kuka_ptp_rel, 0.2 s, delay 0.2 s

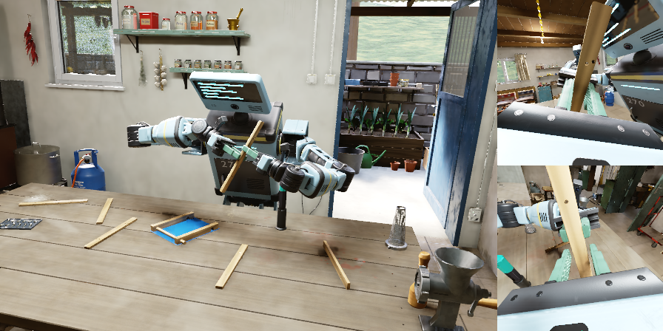R joints 128 28 -81 114 -115 36 18, 506 96 351, 40 85 -34, 90 -29 33, 36. L joints 103 43 -65 84 4 75 -103, 505 124 379, -40 -85 34, -90 29 -32, 24. Torso joints 352. Base. Camera 1840 442 691, -94 -22 -26, -24 97 3

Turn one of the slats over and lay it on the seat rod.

R: GRIP(0.1)
L: GRIP(0.0)
